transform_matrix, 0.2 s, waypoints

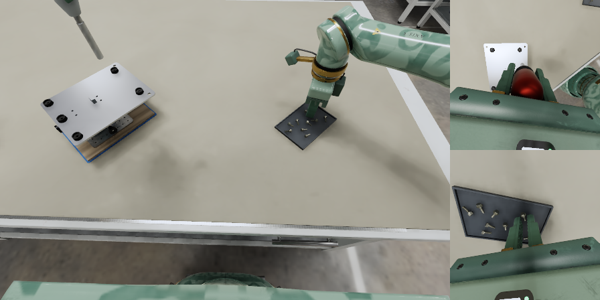R 588 -224 17, -3 -8 -100, 93 -37 1, 11. L 549 247 318, 17 -22 -96, -81 -58 -1, 36. Base. Camera 198 2 456, 51 1 -86, 3 -100 0
right matrix: 0.370 0.929 -0.027 0.588 0.925 -0.371 -0.083 -0.224 -0.087 0.005 -0.996 0.017; gripper: 0.011
left matrix: 0.557 -0.813 0.169 0.549 -0.783 -0.582 -0.220 0.247 0.277 -0.009 -0.961 0.318; gripper: 0.036
base: 0.000 0.000 0.000

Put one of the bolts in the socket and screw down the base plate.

right matrix: 0.370 0.929 -0.027 0.589 0.925 -0.371 -0.083 -0.224 -0.087 0.006 -0.996 0.017; gripper: 0.000
left matrix: 0.557 -0.813 0.169 0.549 -0.783 -0.582 -0.220 0.246 0.277 -0.010 -0.961 0.319; gripper: 0.000
